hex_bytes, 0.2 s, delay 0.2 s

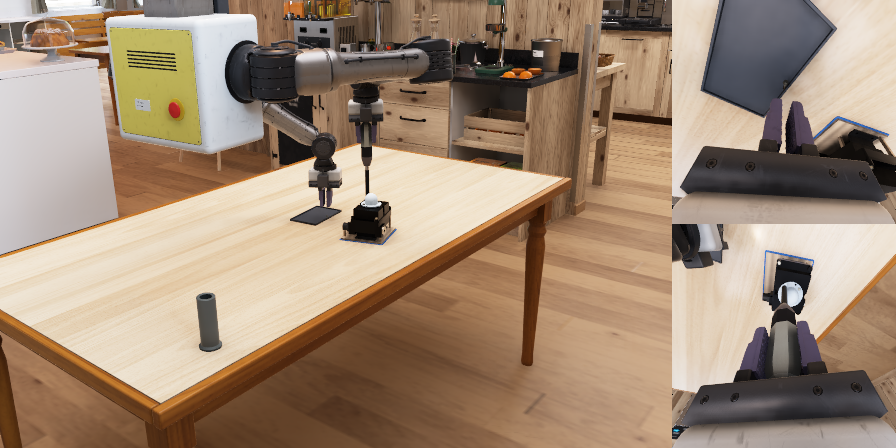R 73 449 1933, 1 100 2, 100 -1 -4, 30. L -50 674 2052, -1 100 -5, 99 0 -16, 9. Base. Camera 733, -1 34 94, 100 3 0

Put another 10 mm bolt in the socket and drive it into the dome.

8017FB83F800800800FFF800800800800800800E5F800800800
